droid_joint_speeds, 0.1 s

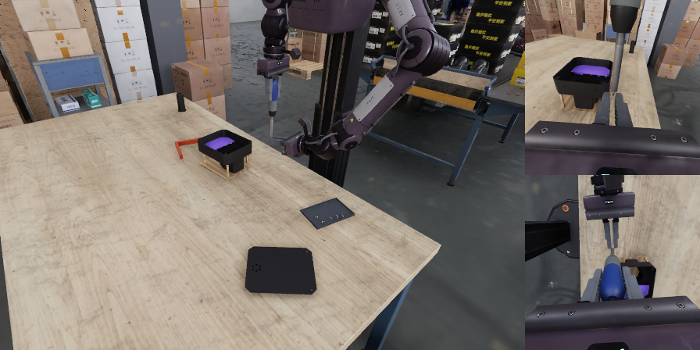R joints 106 -3 -117 109 -59 6 99, 323 56 1069, 0 0 -100, 98 19 0, 30. L joints 36 50 -110 83 23 40 -140, 321 72 906, 17 -96 -22, -98 -17 1, 7. Torso joints 924. Base. Camera 962 785 1394, -53 -64 -55, -78 63 1

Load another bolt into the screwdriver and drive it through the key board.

[0.13, 0.09, -0.16, 0.04, 0.17, 0.07, -0.08, 1.00, -0.05, 0.12, 0.09, -0.03, -0.14, 0.04, 0.42, 0.92, 0.008, 0.000, 0.000, 0.00]
